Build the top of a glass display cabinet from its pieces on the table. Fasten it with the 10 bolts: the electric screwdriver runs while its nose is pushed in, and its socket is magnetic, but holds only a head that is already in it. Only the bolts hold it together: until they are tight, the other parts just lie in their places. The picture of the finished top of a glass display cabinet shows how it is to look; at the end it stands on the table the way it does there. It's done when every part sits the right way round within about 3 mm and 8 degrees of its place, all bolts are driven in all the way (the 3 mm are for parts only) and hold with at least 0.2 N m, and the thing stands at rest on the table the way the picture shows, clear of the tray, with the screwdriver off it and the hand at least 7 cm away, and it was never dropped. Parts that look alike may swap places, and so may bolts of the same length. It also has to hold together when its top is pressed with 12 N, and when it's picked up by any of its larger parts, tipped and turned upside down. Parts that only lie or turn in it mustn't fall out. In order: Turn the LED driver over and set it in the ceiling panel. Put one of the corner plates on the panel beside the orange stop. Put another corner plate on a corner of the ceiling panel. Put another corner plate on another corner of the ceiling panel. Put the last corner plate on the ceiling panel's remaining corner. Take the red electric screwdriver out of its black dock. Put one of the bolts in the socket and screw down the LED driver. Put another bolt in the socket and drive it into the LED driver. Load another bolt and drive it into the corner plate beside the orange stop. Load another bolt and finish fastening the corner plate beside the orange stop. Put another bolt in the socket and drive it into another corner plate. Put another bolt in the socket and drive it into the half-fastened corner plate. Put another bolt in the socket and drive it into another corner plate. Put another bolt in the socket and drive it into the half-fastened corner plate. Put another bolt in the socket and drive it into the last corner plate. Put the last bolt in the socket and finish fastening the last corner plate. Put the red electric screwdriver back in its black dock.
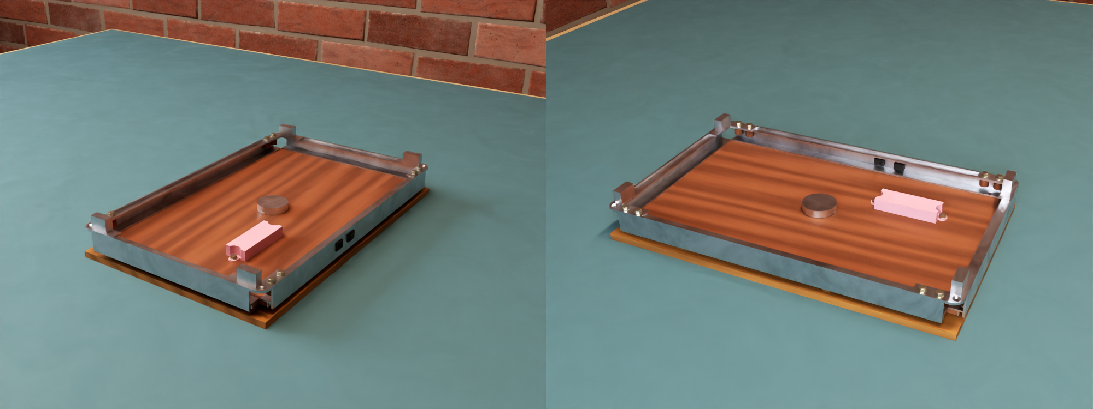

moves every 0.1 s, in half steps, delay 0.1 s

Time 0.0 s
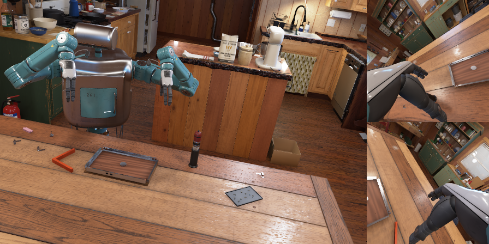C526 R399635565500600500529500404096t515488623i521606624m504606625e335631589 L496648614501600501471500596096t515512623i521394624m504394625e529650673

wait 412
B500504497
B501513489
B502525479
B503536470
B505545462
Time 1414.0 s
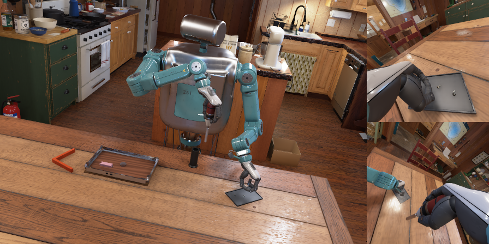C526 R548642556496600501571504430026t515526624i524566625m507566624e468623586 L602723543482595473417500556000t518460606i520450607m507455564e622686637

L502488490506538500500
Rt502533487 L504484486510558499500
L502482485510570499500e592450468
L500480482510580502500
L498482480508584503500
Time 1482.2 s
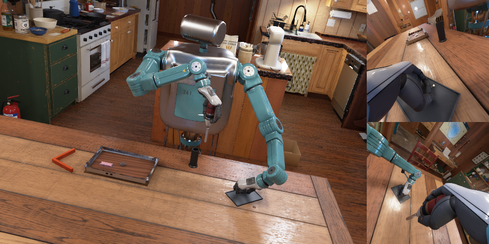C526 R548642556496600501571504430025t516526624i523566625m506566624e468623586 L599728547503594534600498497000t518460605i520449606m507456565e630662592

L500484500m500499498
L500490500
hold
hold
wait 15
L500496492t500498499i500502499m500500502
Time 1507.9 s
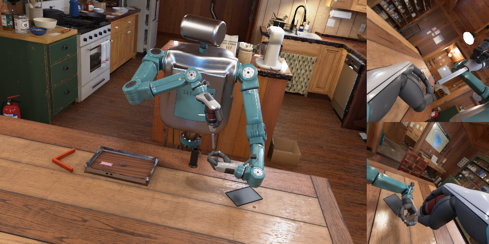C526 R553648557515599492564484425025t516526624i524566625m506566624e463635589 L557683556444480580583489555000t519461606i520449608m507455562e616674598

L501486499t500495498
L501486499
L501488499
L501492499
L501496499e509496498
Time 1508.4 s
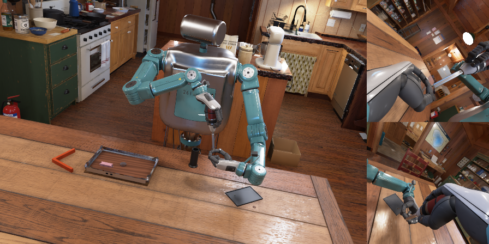C526 R553648557515599492564484425025t516526624i524566625m506566624e463635589 L557680555444480580583489555000t519461606i520449608m507455562e617674599

L500496500
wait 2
L499500501
hold
L499500501
L499498501
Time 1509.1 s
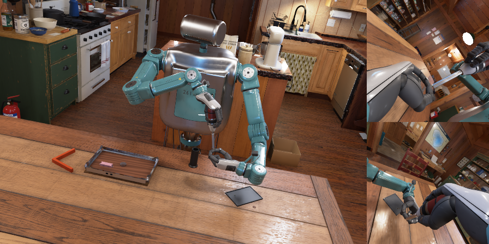C526 R553648557515599492564484425025t516526624i524566625m506566624e463635589 L557679555444480580583489555000t519461606i520449608m507455562e618674598

L499498501
L499498501
L499498501497506497500
L499498501496514496500
L499498499497518494500
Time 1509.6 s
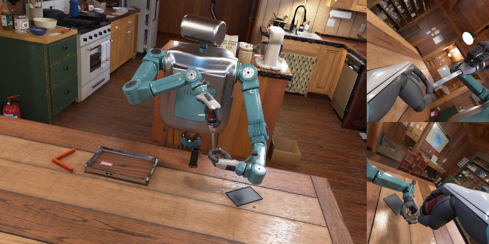C526 R553648557515599492564484425025t516526624i524566625m506566624e463635589 L557679556446481582584489553000t518461606i520449608m507455562e617672596

L499498499499518496500
L500498500499514496500
hold
hold
Rt502533487
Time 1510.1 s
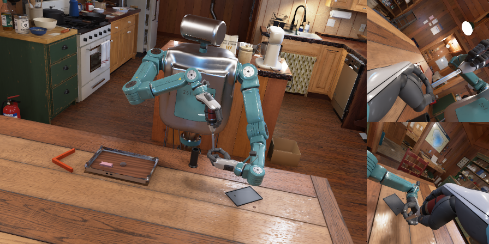C526 R553648557515599492564484425025t516526624i524566625m506566624e463635589 L557679556455484588589487543000t518461607i520449608m507455562e614669592

Lt501495497
hold
hold
hold
Lt500495497
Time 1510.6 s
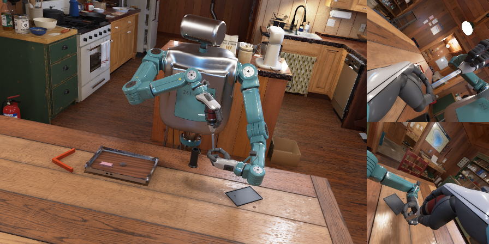C526 R553648557515599492564484425025t516526624i524566625m506566624e463635589 L557679556455484588589487543000t519461606i520449608m507455562e614669592

hold
hold
hold
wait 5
L500500500499498501500
L500500500492488500500
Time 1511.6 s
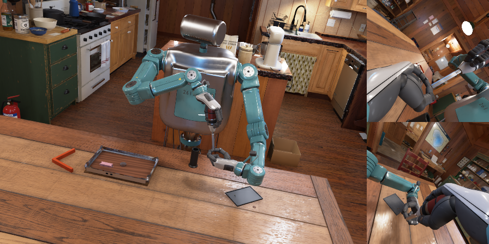C526 R553648557515599492564484425025t516526624i524566625m506566624e463635589 L557679556455484588589487543000t519461606i520449608m507455562e614669592

L501498501486480496500
L501498501489498494500
L499498499496522493500
L496500496502532496500
L497500500503526497500
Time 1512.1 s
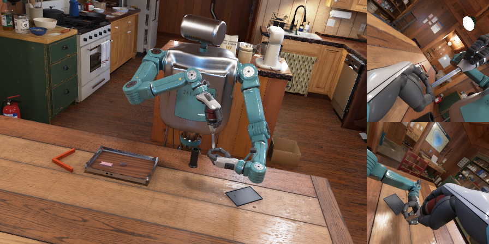C526 R553648557515599492564484425025t516526624i524566625m506566624e463635589 L557679556457492590590487542000t518461606i520449608m507455562e616669592

L501500501500504500500
L501500501496484501500
L503500500496482501500
hold
hold
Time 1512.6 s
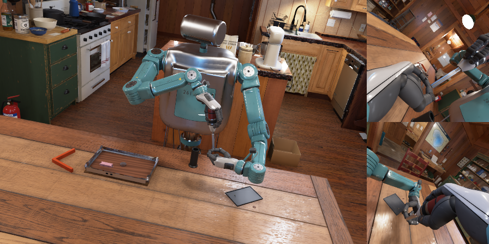C526 R553648557515599492564484425025t516526624i524566625m506566624e463635589 L558679556456493589589487543000t518461606i520449608m507455562e615668591

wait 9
Ri498486495
hold
hold
hold
hold
hold
Lt500496497i500504497
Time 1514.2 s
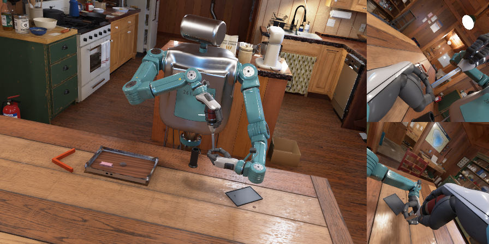C526 R553648557515599492564484425025t516526624i524566625m506566624e463635589 L557679556456493589589487543000t518461606i520449608m507455562e615668591

L500500500499500499500t500497498
L501500499494502497500i500503498
L501500499488502495500
L501506499488502495500
Rt502532488 L503512497493500495500m500500501
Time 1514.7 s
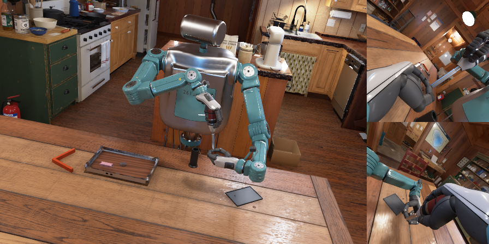C526 R553648557515599492564484425025t516526624i524566625m506566624e463635589 L558679556456499590589488543000t518461606i519449608m507455562e616668591

L504516499
L504516499t500497499
Ri498486496 L503514500t500497499
hold
Lm500500501
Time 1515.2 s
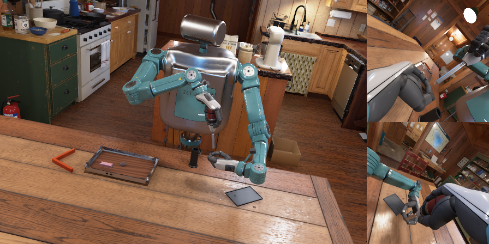C526 R553648557515599492564484425025t516525624i524566625m506566624e463635589 L558683555456501590589487543000t518460606i519450607m507455563e615667590

hold
hold
hold
hold
hold
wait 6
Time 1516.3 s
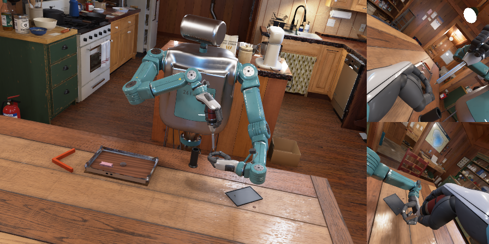C526 R553648557515599492564484425025t516525624i524566625m506566624e463635589 L558683555456501590589487543000t518460606i519450607m507455564e615667590

hold
hold
hold
hold
hold
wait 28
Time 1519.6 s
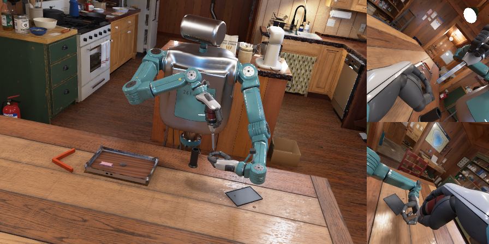C526 R553648557515599492564484425025t516525624i524566625m506566624e463635589 L558683555456501590589487543000t518460606i519450607m507455564e615667590

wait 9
Rt503533487
hold
hold
hold
hold
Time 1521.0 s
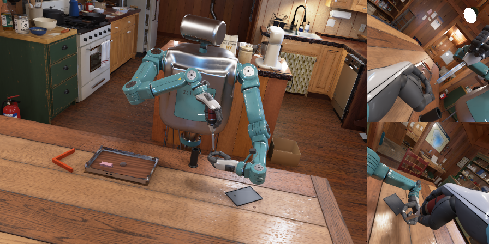C526 R553648557515599492564484425025t516525624i524566625m506566624e463635589 L558683555456501590589487543000t518460606i519450607m507455564e615667590

hold
hold
hold
hold
hold
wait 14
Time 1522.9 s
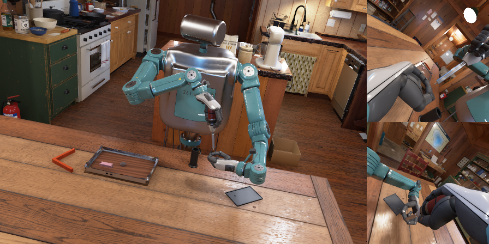C526 R553648557515599492564484425025t516525624i524566625m506566624e463635589 L558683555456501590589487543000t518460606i519450607m507455564e615667590

hold
hold
hold
hold
hold
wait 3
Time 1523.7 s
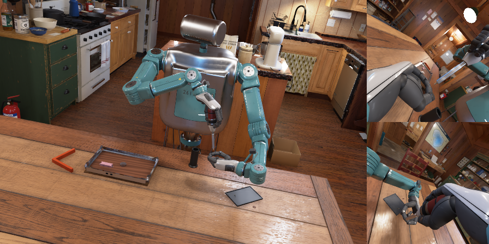C526 R553648557515599492564484425025t516525624i524566625m506566624e463635589 L558683555456501590589487543000t518460606i519450607m507455564e615667590

hold
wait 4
R486504499 L500502492497500497500
R461514492499498499500 L503506473493496493500
R435522488497496497500 L490512468482492484500t500498499m500501501
R420528486496494498500 L469520477468488470500t500501500i500497500m500501505
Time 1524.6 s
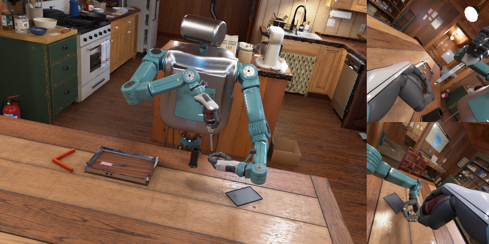C526 R549650556515599492564484425025t516525624i524566625m506566624e460636591 L559684553456504589588486545000t518460606i519450607m507455564e615666588

R414530489496494498500 L446528494457484458500t500505500i499492501m500503506
R414532489496494498500 L433534509450480451500t500506501i499491501m499501507
R413532487496494498500 L421536520446476446500
R411534488496494498500 L412540528441474443500m500499504
R408536491496496498500 L406540531439474445500
